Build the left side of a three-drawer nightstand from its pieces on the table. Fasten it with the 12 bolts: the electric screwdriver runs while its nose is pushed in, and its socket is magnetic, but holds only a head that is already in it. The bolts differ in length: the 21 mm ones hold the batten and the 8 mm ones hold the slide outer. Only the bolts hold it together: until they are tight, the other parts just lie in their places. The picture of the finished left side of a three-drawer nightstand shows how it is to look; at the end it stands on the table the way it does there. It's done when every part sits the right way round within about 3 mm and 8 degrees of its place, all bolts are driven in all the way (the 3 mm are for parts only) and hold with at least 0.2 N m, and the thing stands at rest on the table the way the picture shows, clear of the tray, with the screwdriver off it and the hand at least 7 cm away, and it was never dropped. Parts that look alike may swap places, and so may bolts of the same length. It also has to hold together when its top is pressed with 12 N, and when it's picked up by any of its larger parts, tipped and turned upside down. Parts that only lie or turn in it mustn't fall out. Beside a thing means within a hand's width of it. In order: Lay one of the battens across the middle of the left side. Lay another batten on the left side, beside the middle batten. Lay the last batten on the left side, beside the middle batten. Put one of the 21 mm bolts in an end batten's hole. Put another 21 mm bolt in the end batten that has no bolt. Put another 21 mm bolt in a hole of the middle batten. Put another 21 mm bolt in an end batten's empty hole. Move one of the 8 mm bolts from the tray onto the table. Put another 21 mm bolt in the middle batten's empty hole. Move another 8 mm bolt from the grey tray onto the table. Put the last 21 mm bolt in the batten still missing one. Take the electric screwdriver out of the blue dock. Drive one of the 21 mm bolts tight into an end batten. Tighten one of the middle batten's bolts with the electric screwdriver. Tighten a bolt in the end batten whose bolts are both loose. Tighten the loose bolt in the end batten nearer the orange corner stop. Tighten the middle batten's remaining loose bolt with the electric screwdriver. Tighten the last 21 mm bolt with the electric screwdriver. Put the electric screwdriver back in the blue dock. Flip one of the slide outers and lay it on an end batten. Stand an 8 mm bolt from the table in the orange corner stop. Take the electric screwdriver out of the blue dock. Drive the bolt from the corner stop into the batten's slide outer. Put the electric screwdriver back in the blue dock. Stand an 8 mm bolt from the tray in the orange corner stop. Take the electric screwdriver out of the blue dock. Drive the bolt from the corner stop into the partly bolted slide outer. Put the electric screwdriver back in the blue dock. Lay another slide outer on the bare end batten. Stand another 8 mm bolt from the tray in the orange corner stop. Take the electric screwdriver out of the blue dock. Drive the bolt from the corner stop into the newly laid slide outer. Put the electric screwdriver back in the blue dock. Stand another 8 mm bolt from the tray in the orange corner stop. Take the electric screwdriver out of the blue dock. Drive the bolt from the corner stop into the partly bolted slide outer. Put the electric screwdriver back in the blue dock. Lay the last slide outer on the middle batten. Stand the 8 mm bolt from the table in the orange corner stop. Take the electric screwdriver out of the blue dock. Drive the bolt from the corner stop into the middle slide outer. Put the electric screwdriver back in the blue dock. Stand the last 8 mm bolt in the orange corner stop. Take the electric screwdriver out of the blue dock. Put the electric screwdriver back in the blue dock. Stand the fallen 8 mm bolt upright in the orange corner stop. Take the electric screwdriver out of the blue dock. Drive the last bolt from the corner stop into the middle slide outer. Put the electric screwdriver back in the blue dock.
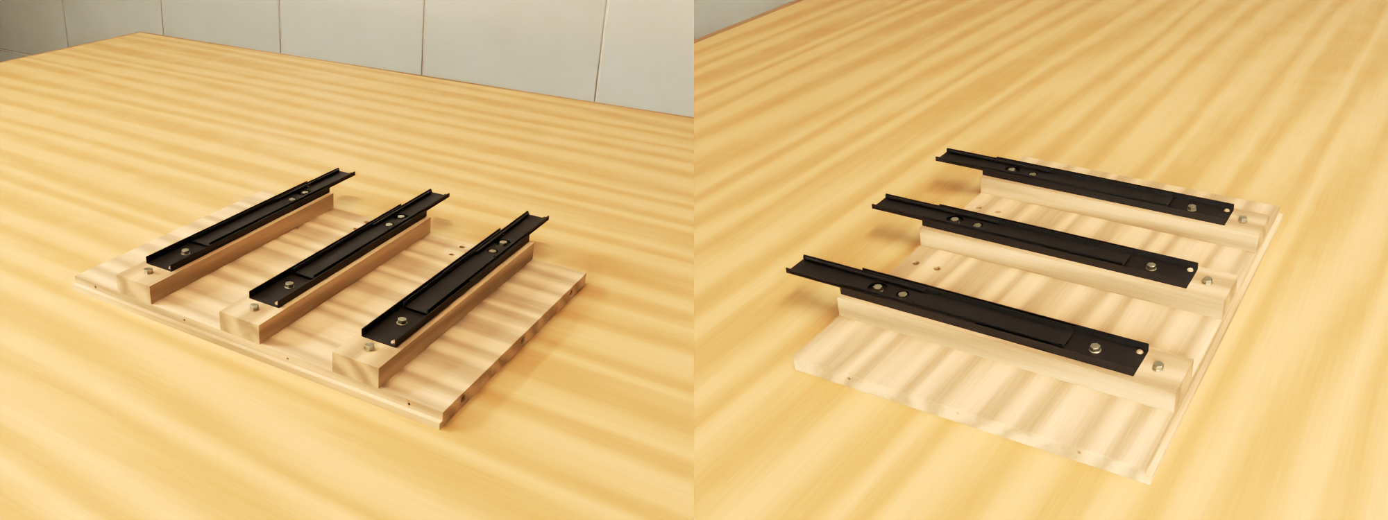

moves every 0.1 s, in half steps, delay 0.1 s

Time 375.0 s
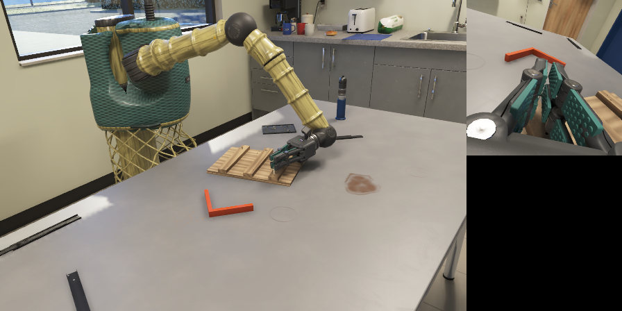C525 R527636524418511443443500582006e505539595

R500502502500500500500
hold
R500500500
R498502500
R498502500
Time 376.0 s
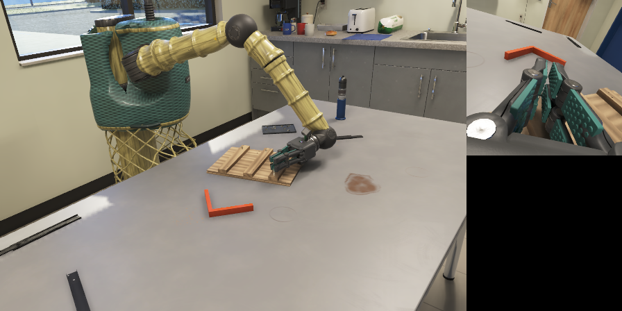C525 R527637524418511444443500582006e505540595

hold
hold
hold
hold
hold
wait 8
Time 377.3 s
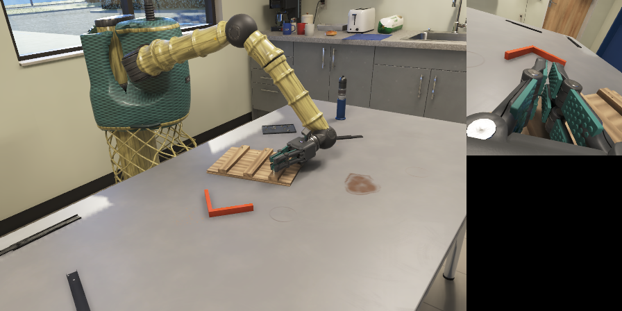C525 R527637524418511444443500582006e505540595

R500500502
hold
R500502502
R500504502
R500500500
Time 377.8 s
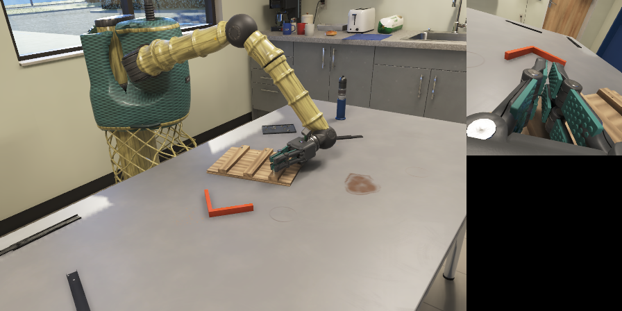C525 R527637524418511444443500582006e505540595

hold
hold
R500500502
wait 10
R501500504
R503500504
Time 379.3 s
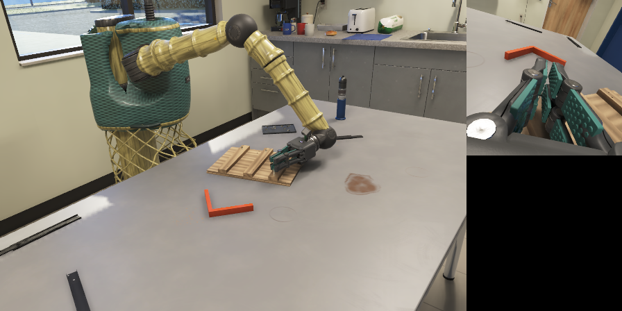C525 R527637524418511444443500582006e505540595

hold
R502500502
hold
R500500500
hold
R502498502
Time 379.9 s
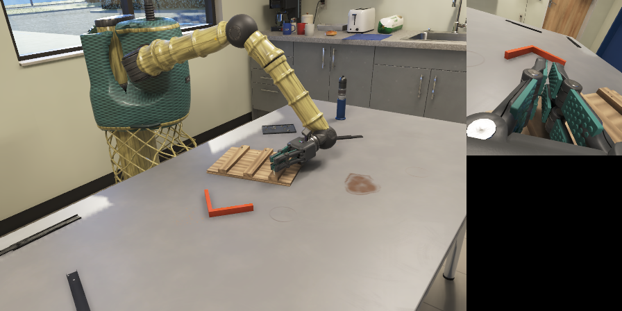C525 R527637524418511444443500582006e505540595

R502498502
hold
hold
hold
hold
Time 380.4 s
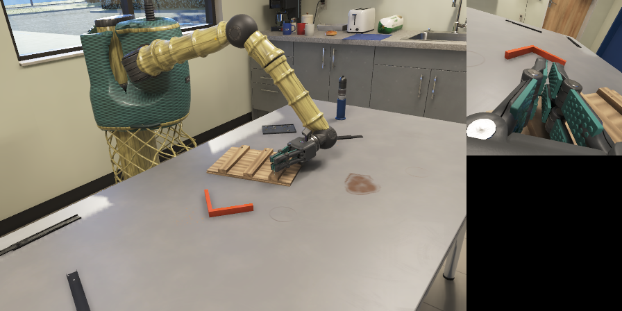C525 R527637524418511444443500582006e506540595

hold
hold
hold
hold
R502500502
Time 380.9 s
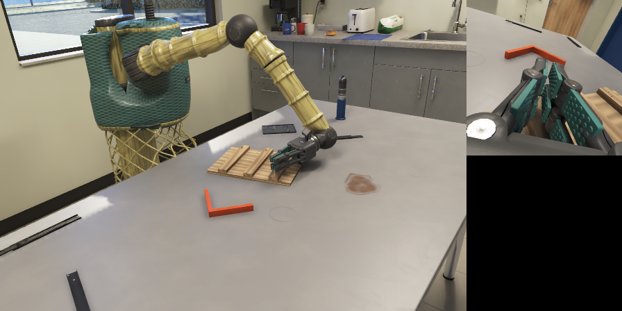C525 R527637524418511444443500582006e506540595

R502502502
R500506502
R500506502
R502506502
R502504502
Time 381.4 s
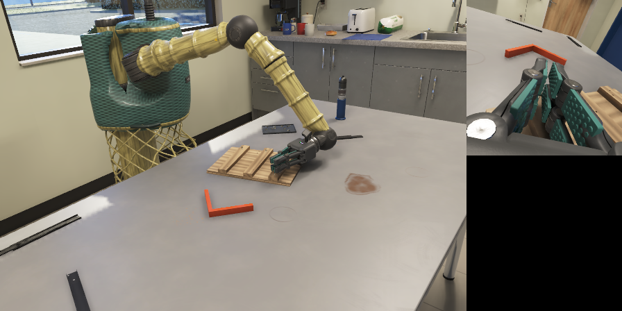C525 R527639524418511444443500582006e506541595

hold
hold
R500500502
hold
hold
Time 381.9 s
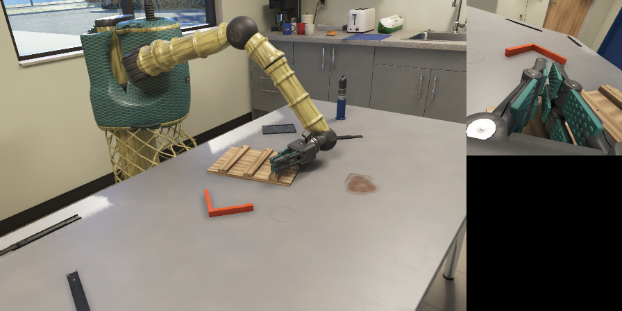C525 R527639524418511444443500582006e506542595

hold
hold
R502498502500500500514
R502498502500500500507
hold
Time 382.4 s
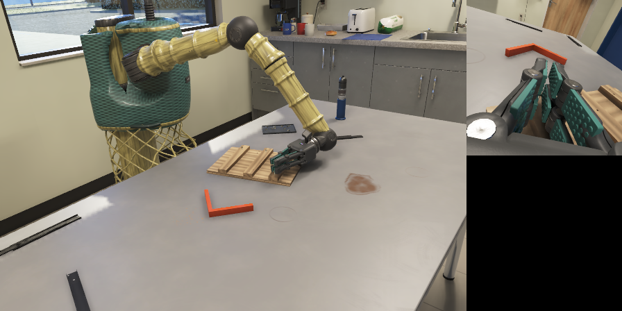C525 R527639524418511444443500582015e506542595

hold
hold
R498500500
hold
hold
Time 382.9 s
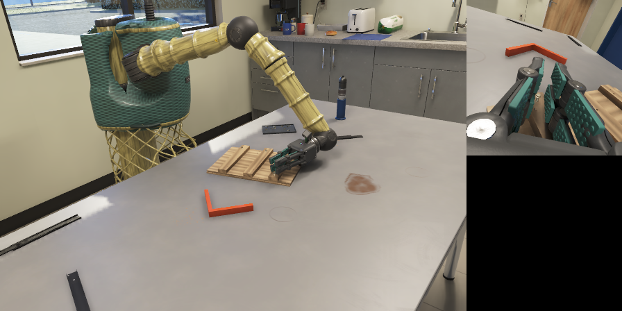C525 R527639524418511444443500582013e506542595

hold
hold
hold
hold
hold
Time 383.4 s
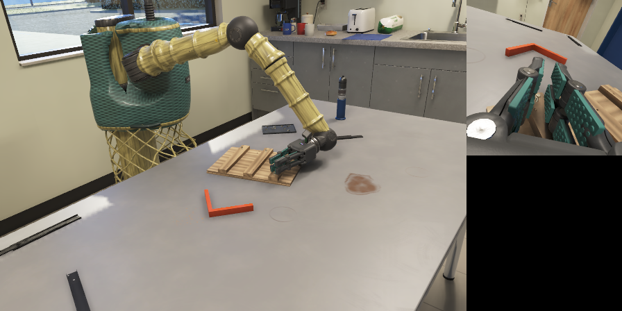C525 R527639524418511444443500582013e506542595

hold
hold
hold
hold
hold
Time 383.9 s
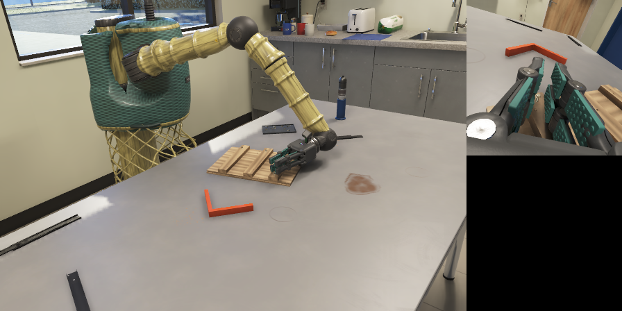C525 R527639524418511444443500582013e506542595

hold
hold
hold
hold
hold
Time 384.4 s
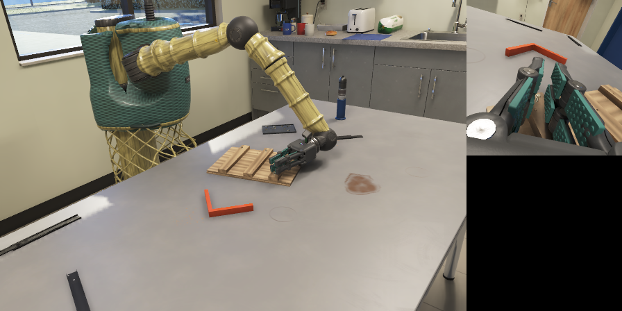C525 R527639524418511444443500582013e506542595

hold
hold
hold
hold
hold
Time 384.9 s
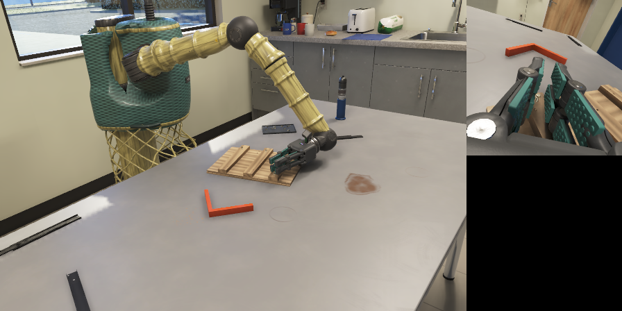C525 R527639524418511444443500582013e506542595

hold
hold
hold
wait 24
R500492502
R501486504502502498500
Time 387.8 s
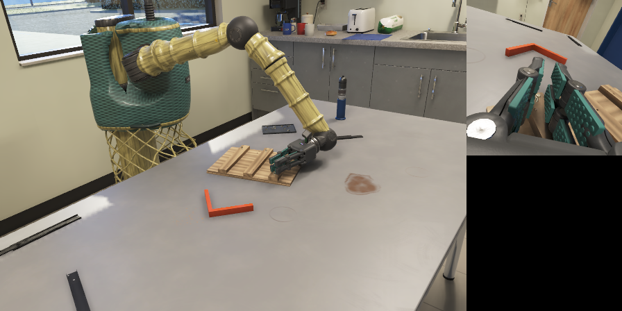C525 R527639524418511444443500582013e506541595

R501480510503508493500
R500476514505514489500
R501468524508520485500
R503464536509526480500
R507466549510534472500
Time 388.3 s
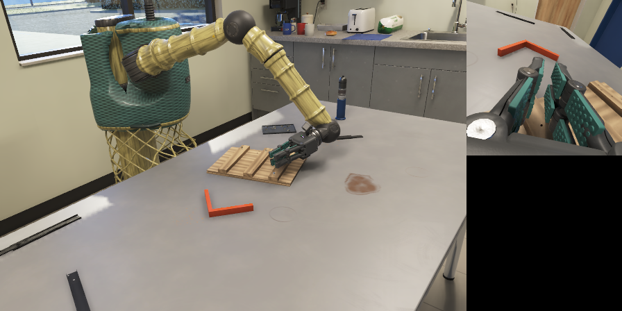C525 R527634527414520452452501587013e503535593

R511472561511540466500e459456466
R514474571511546462500
R515478577508550460503
R516482585504552459500
R517488590500552458500e439440470
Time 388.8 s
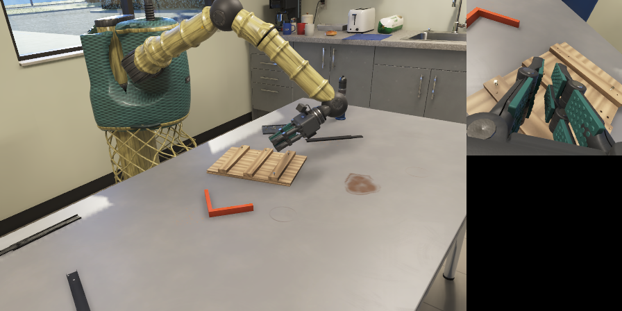C525 R530626544414550488488502599017e492522586

R519492592496552456500
R519494592494552456503
R524496596490550459500
R526496597486552462500
R525494600485552464500e448430518
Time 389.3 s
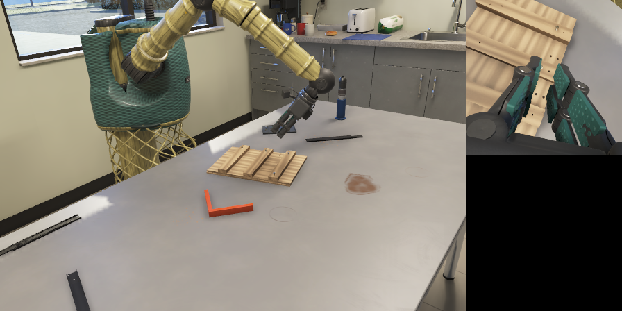C525 R537625572447582520539503592019e474501584

R523494600483552468503
R518498598484554474500
R518500598487556482500
R523506602490556487500
R525512605493556491504e514468567
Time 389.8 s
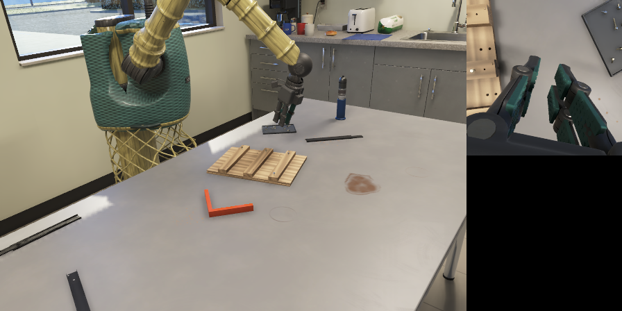C525 R542624596477594524576502565022e468487594

R523516606495556495500
R519516606498558498500
R519524600500560498500
R519534592500558498500
R518540580502554500500
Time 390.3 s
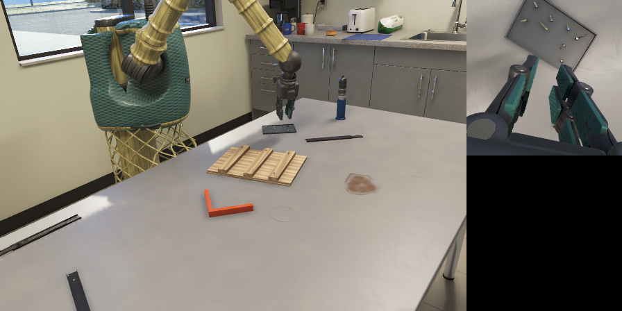C525 R548630627497596527599500511026e476480618

R514540569502550500500
R510536555500542500500
R506532544500534498500
R504528528500524498500
R502520514500514500500
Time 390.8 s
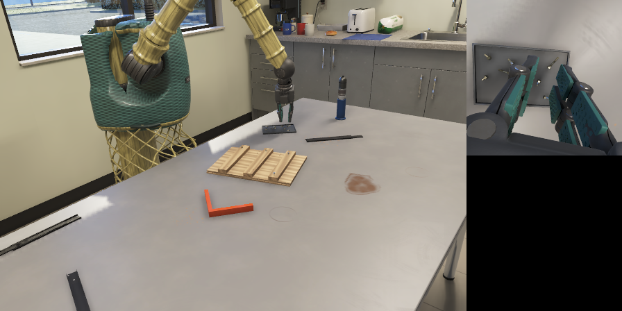C525 R551640643508596526596500472026e483483629

R501510508502506500500
hold
hold
hold
hold
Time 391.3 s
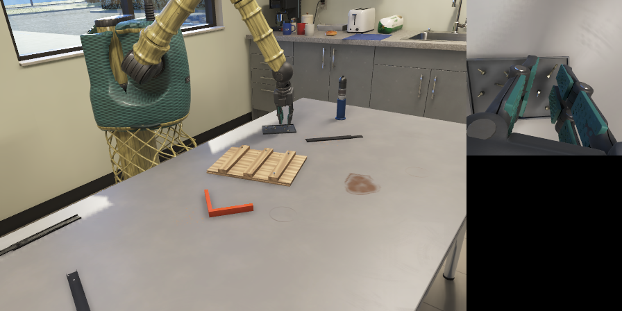C525 R552642644509596526595500467026e484484628

hold
hold
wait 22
R500502500500502500493
R502504498
R502506498498502500491
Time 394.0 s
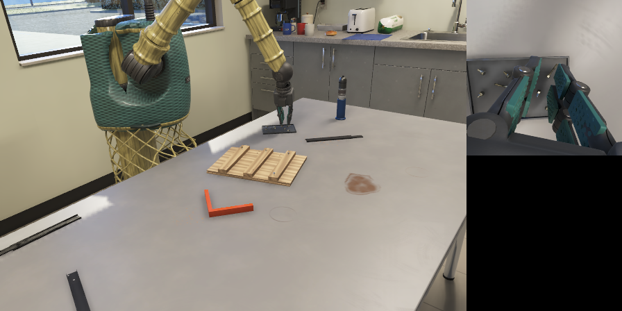C525 R552642644509596526594500467019e484484628

R500508498
R500510500500502500500
R500512498
R500512498500502500500
R500508500
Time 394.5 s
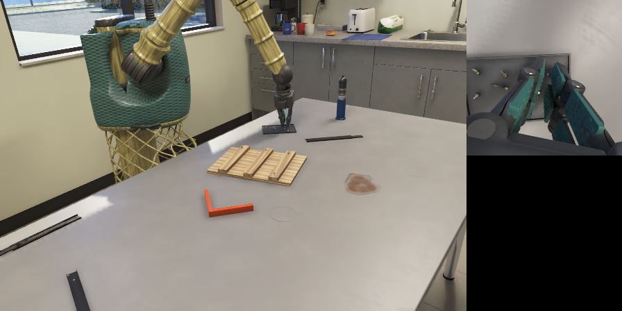C525 R552645643509596526594500465012e486486628

R500506502
R500506500
R500508500
R500506500
R500504502
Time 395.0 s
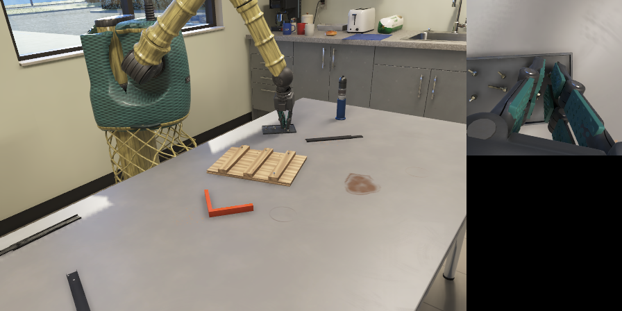C525 R552647643509596526594500465012e487487627

R500502500
R500500500
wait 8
R498500498
R496500499500500500494
R498500498500500500488
hold
hold
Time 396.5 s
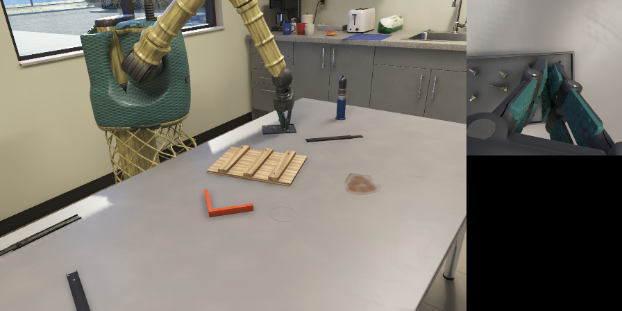C525 R552647643510596526594500465006e487487627

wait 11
R500498500
R500494498
R499488494
R500484486
R504480473
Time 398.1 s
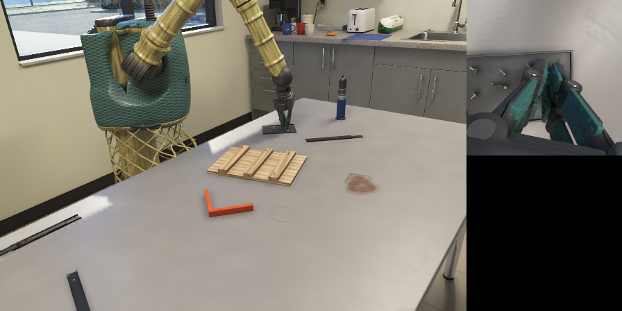C525 R552646642509596526594500465006e486486627

R508480460
R511482448
R511486438
R514494431
R513504435
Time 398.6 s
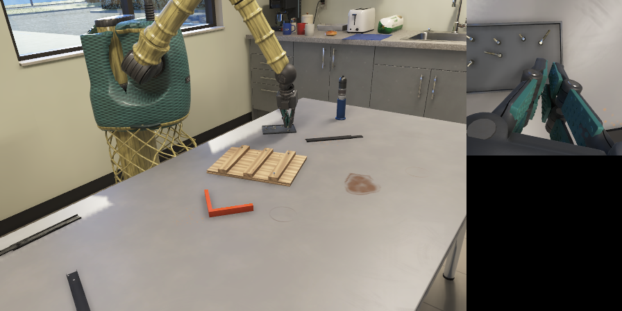C525 R554641628510596526594500465006e483486620

R512512444
R508516454
R505516467
R503514477
R502508488
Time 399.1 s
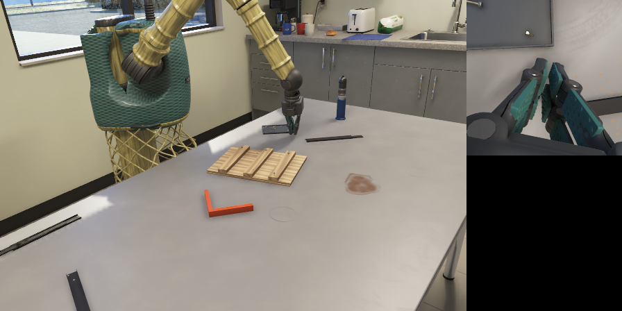C525 R557645615509596526594500465006e485490613

R501502496
hold
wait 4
R500502502
R500504502
R500506500
